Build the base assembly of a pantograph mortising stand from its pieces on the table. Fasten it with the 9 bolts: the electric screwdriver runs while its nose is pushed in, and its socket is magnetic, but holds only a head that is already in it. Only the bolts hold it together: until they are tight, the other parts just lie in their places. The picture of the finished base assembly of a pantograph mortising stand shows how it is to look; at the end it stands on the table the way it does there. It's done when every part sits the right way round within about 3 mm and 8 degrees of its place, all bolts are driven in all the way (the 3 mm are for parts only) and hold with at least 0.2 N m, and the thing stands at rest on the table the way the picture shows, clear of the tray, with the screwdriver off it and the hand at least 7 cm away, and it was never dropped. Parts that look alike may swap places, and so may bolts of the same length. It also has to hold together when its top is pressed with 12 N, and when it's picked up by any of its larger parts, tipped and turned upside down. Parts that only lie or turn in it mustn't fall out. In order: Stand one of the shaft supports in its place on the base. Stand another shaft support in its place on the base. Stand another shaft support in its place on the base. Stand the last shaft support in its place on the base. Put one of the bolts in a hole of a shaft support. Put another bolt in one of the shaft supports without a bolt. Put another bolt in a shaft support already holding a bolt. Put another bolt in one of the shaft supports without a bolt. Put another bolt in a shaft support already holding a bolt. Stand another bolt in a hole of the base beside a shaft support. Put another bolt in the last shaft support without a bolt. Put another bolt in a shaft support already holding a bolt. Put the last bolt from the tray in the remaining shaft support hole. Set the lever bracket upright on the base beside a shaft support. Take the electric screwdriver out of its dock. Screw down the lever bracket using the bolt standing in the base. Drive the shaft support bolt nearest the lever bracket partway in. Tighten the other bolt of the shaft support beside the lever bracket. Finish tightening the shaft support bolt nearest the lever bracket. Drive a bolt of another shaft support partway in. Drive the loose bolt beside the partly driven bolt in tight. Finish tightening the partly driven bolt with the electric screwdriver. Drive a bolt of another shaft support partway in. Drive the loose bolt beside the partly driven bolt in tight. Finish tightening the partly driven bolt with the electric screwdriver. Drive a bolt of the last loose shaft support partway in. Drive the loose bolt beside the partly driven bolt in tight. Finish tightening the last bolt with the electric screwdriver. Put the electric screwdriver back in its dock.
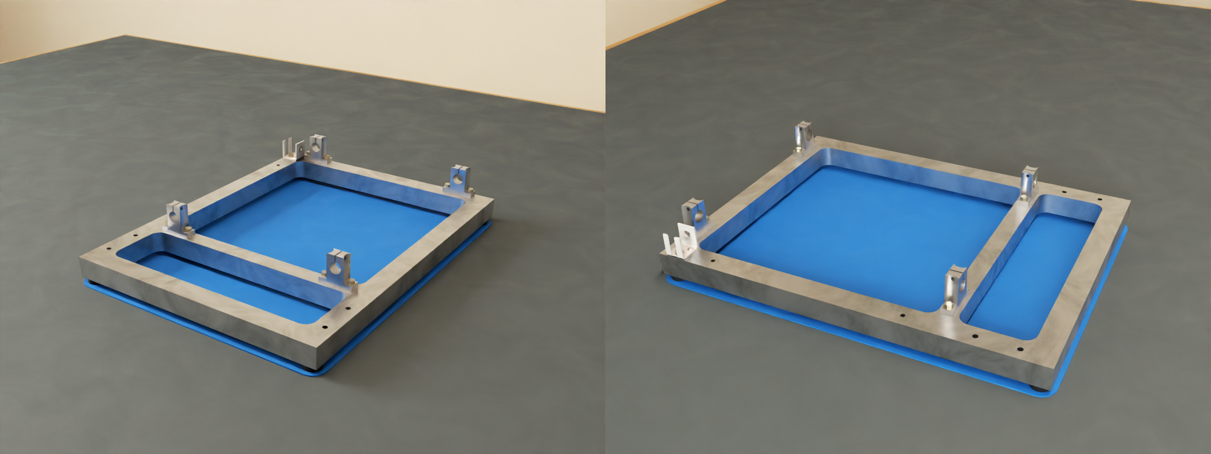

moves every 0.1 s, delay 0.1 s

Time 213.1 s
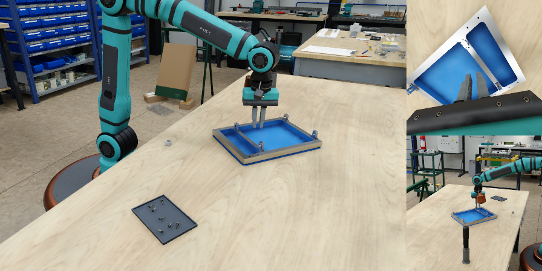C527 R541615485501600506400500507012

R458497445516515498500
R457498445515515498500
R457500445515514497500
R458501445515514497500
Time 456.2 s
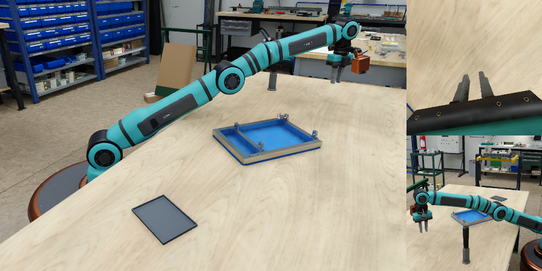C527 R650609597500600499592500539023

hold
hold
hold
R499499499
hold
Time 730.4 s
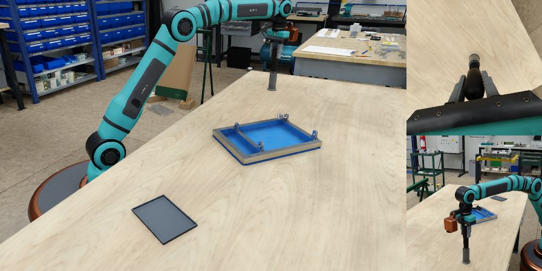C527 R590592650499600499441500581035

hold
hold
hold
hold
R499498500500500500523
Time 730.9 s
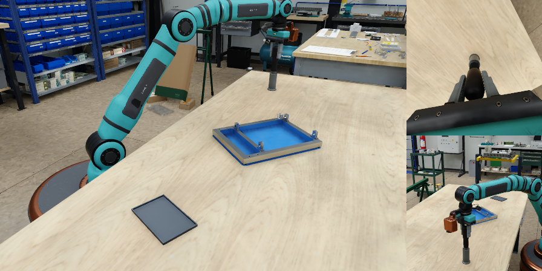C527 R590591650499600499441500581035

hold
hold
hold
hold
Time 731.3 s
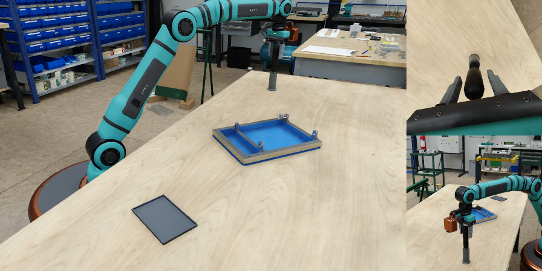C527 R590591650499600499441500581058

R498496499
R498493499
R498487499
R498481500
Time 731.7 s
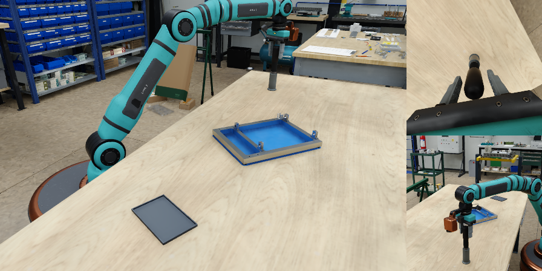C527 R590590650499600499441500581058

R498473500
R499466501
R499461500
R499459500
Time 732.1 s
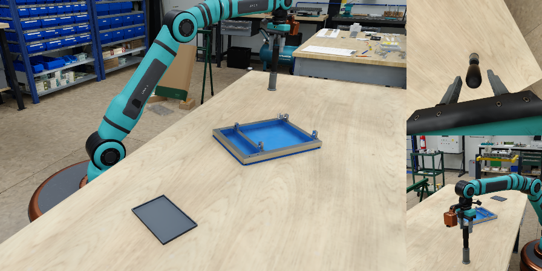C527 R590580650499600499441500581058

R499462500
R499467499
R499475498
R499482498
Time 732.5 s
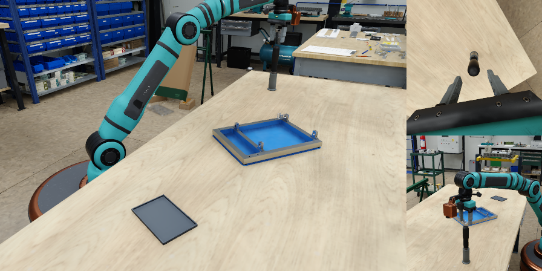C527 R590570650499600499441500581058

R499489498
hold
hold
hold
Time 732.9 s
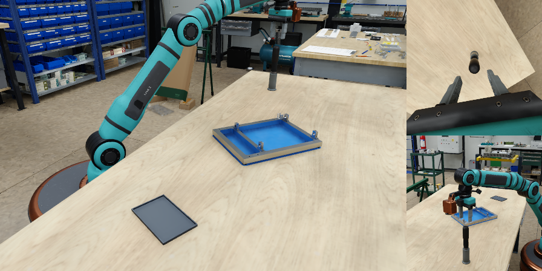C527 R590567650499600499441500581058

hold
hold
hold
hold
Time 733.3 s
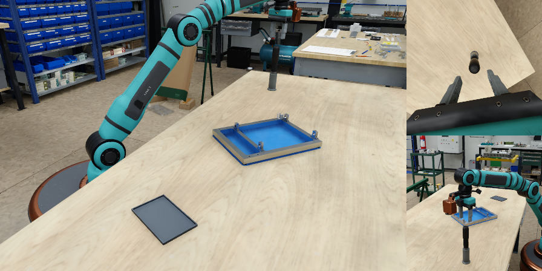C527 R590567650499600499441500581058

hold
hold
hold
hold
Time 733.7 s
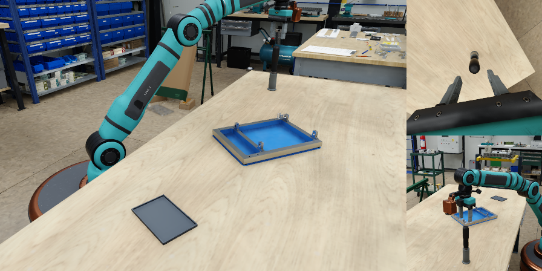C527 R590567650499600499441500581058

done
